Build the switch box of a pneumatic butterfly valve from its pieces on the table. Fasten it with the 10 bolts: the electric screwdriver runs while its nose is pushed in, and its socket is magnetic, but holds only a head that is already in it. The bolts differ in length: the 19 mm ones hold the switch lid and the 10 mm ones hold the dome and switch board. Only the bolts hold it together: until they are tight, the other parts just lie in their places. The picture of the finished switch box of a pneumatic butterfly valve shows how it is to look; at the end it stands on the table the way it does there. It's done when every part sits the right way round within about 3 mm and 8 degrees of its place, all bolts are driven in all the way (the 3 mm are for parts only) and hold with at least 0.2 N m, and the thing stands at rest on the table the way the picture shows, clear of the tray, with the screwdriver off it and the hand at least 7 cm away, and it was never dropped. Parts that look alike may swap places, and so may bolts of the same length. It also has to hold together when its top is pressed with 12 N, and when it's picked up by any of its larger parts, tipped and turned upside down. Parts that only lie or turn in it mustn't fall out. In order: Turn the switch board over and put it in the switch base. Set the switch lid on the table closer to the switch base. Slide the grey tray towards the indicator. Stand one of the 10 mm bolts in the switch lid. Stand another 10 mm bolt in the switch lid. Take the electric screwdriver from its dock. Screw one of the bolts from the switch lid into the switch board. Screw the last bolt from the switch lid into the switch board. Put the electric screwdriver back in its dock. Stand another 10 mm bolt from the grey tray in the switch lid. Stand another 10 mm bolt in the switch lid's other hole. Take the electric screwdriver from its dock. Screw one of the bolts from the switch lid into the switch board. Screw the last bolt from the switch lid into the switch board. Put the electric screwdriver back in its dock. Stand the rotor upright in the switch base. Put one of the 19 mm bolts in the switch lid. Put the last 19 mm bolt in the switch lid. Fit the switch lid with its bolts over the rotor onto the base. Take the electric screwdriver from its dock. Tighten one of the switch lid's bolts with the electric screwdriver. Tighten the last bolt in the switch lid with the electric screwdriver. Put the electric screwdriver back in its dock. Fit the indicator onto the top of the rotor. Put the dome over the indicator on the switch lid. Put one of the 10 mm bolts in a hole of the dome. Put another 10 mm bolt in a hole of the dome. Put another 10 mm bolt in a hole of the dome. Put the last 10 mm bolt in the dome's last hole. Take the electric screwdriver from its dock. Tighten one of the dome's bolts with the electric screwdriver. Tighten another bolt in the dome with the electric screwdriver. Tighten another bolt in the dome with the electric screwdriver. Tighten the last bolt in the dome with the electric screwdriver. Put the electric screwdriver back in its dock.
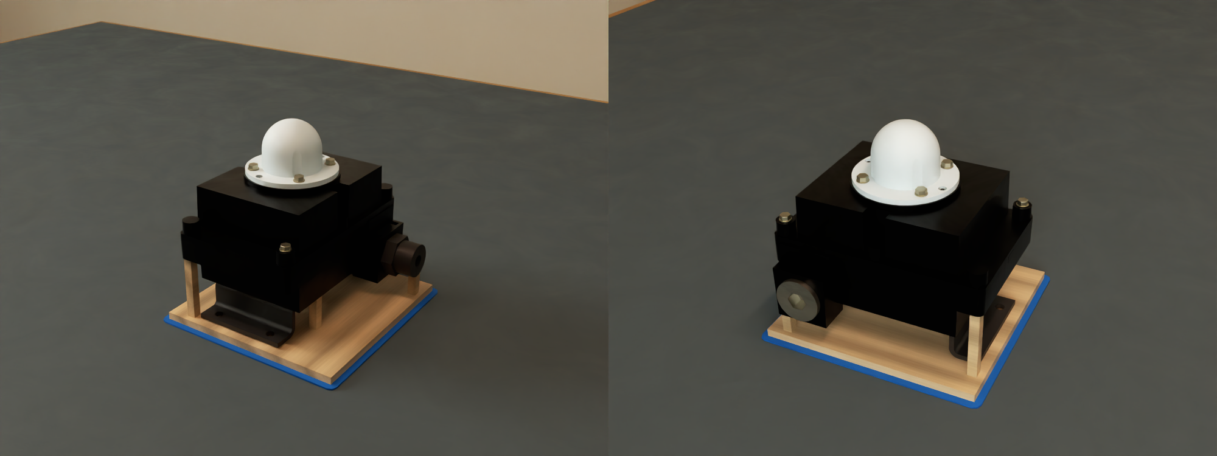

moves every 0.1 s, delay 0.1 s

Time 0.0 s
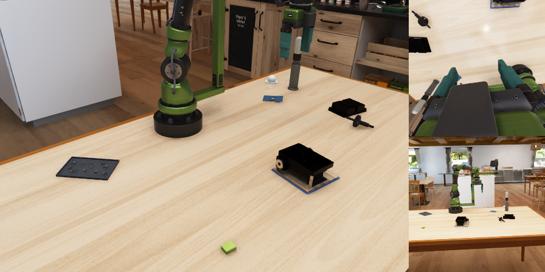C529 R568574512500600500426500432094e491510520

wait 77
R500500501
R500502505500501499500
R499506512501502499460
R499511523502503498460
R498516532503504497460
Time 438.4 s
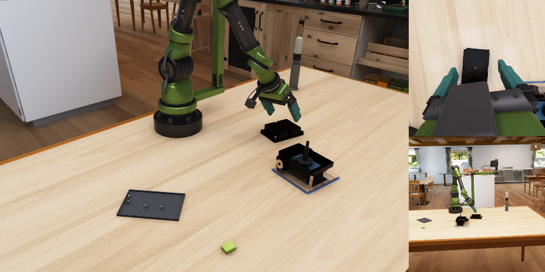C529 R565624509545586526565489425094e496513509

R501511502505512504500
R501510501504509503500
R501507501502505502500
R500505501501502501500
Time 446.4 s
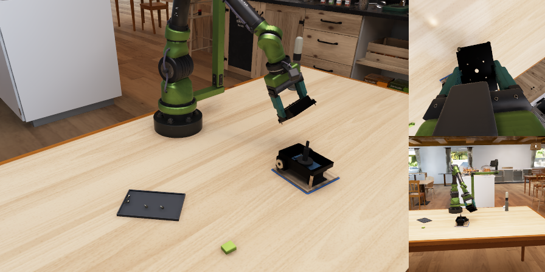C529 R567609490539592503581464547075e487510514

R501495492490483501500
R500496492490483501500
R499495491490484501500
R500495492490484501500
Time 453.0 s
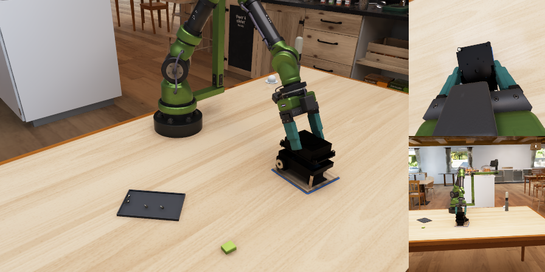C529 R569616448528587459417501444075e512518516

R500502500
R500502501
R500502500
hold
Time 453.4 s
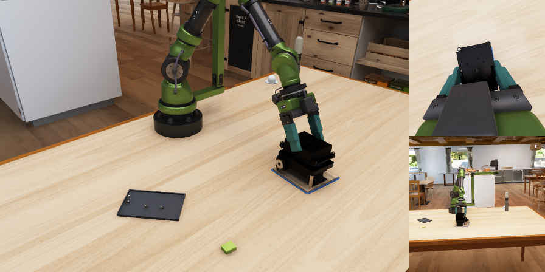C529 R569618448528587459417501444075e512518516

R500500500
hold
R500500500
hold
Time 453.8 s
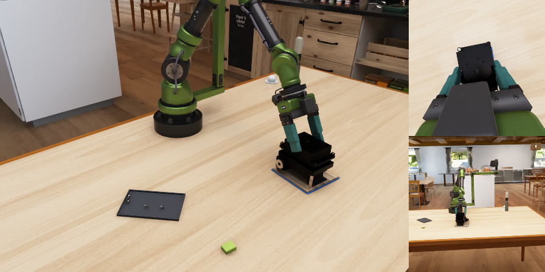C529 R569618448528587459417501444075e513518516

hold
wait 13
R500500500
R500502500499499500500
R500504499
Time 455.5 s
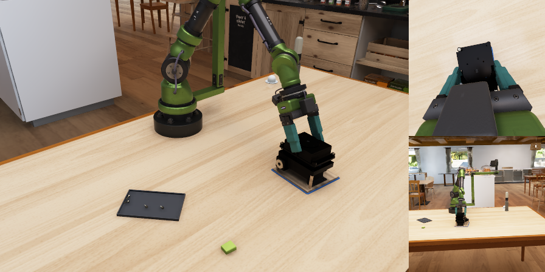C529 R569618448529587459418501443075e513518516

R499505499498500501500
R500504499
R500503500
R500503500
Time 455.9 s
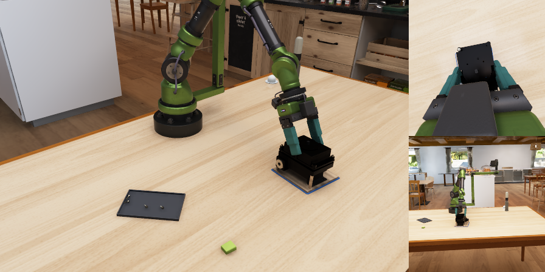C529 R569620447528586458418499443075e514519516

R500503500
R500502500
R500501500499500500500
hold
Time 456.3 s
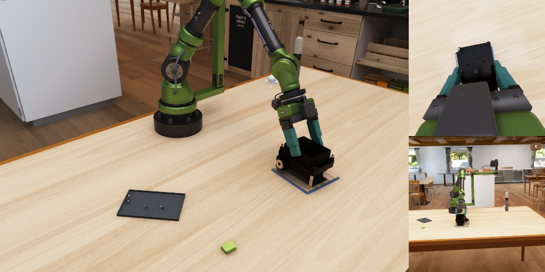C529 R569621448528586458418499443075e515520515

R500500501
hold
R501500501
R501500502
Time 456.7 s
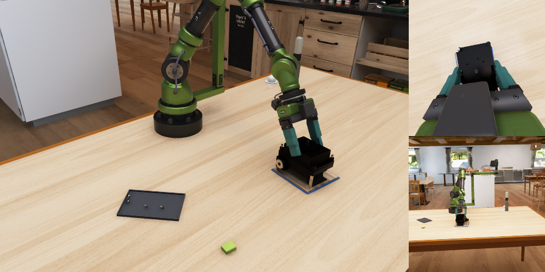C529 R569621448528586457418498443075e515520516

R500501502
hold
hold
R501502501501500500500
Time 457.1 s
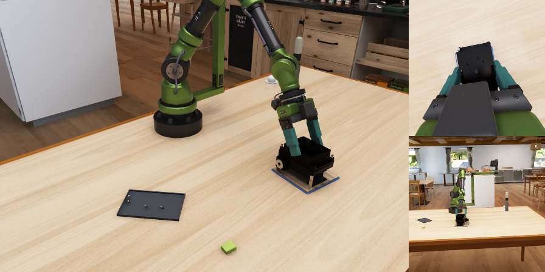C529 R569621448528586457418499443075e515520516

hold
R501501501501500499500
R500502501501500499500
R500502500
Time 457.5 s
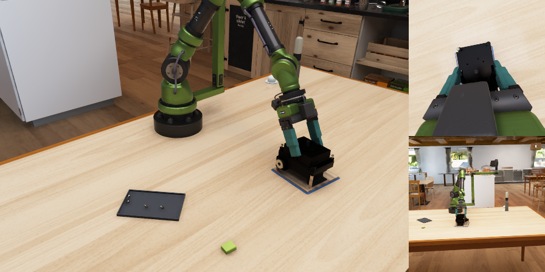C529 R569621448528586458418500443075e515520515

hold
hold
hold
hold
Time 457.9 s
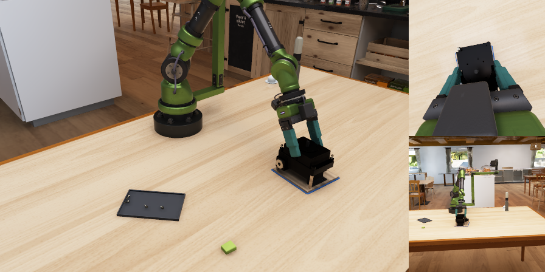C529 R569622448529587459417500444075e515520515

hold
hold
hold
hold
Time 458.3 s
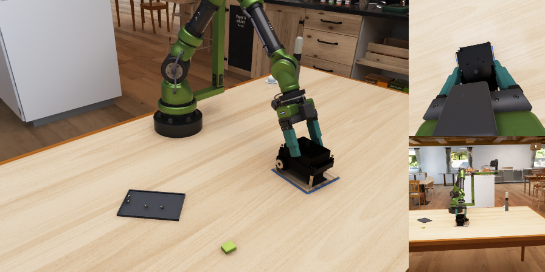C529 R569622448529587459417500444075e515520515

hold
R501502500501499500516
hold
hold
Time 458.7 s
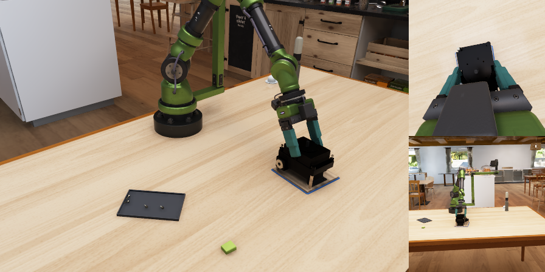C529 R569622448529587459418501443075e514519514

hold
hold
R500500499500500500500
R500500500
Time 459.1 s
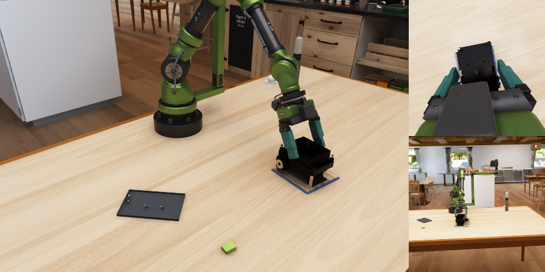C529 R569622448529587460418501443091e515520514

hold
hold
hold
hold
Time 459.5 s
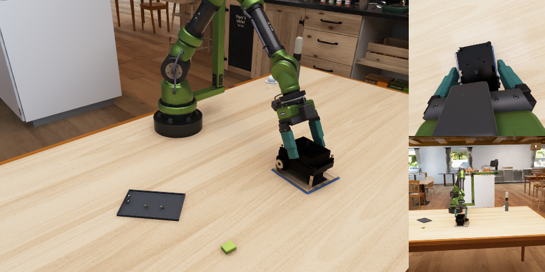C529 R569622448529587459418500443091e515520514

hold
hold
hold
hold
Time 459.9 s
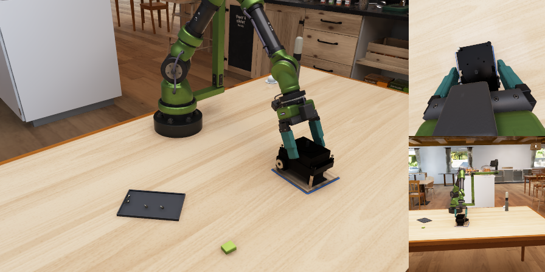C529 R569622448529587459418500443091e515520514

hold
hold
hold
hold
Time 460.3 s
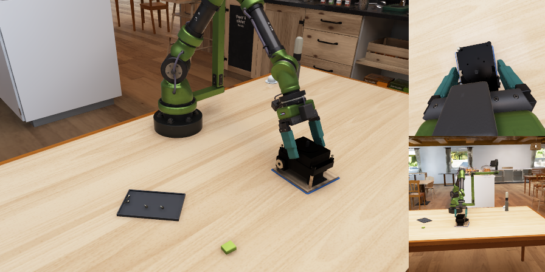C529 R569622448529587459418500443091e515520514

hold
hold
hold
hold
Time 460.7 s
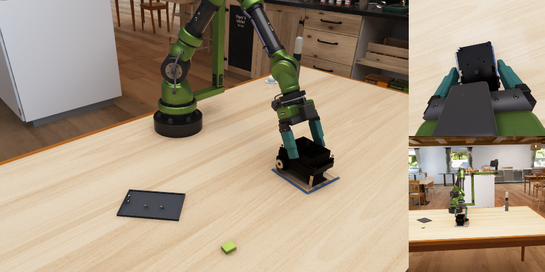C529 R569622448529587459418500443091e515520514

hold
hold
hold
hold
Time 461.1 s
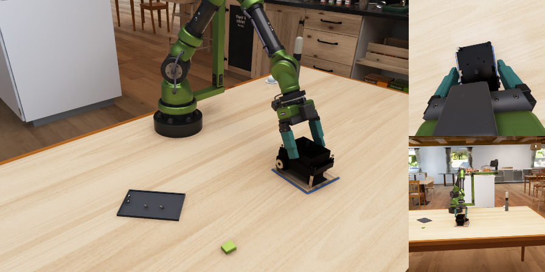C529 R569622448529587459418500443091e515520514

hold
hold
hold
hold
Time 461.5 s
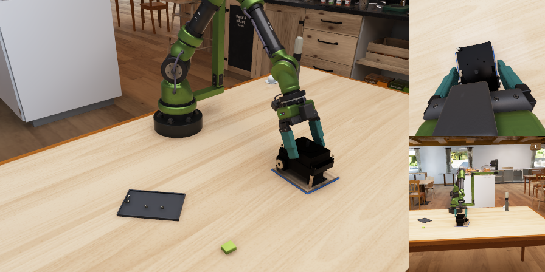C529 R569622448529587459418500443091e515520514

hold
hold
hold
hold
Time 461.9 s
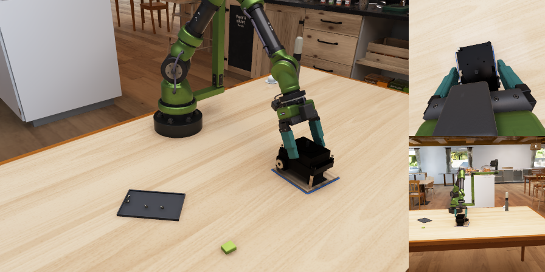C529 R569622448529587459418500443091e515520514

hold
hold
hold
hold
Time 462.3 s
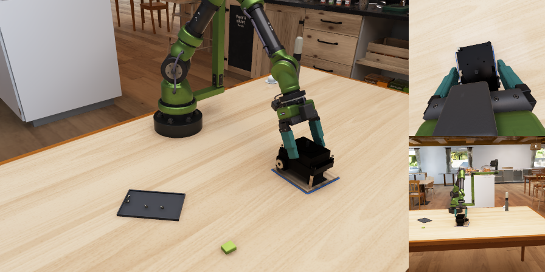C529 R569622448529587459418500443091e515520514

hold
hold
hold
hold
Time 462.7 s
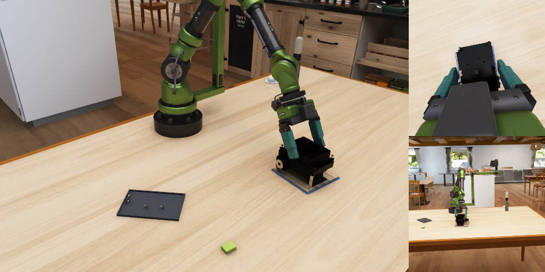C529 R569622448529587459418500443091e515520514

hold
hold
hold
hold
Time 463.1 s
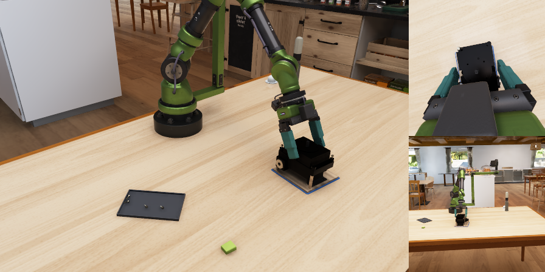C529 R569622448529587459418500443091e515520514

hold
hold
hold
hold
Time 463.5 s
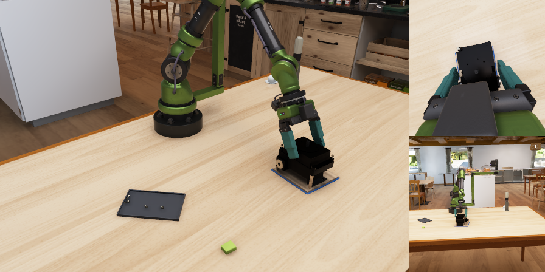C529 R569622448529587459418500443091e515520514

hold
hold
hold
hold
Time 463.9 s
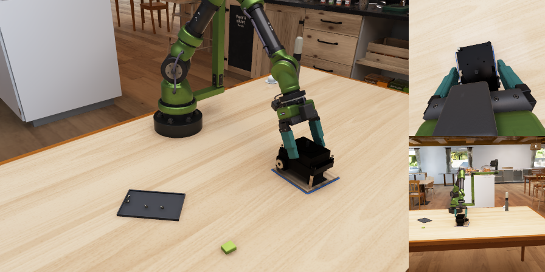C529 R569622448529587459418500443091e515520514

hold
hold
hold
hold
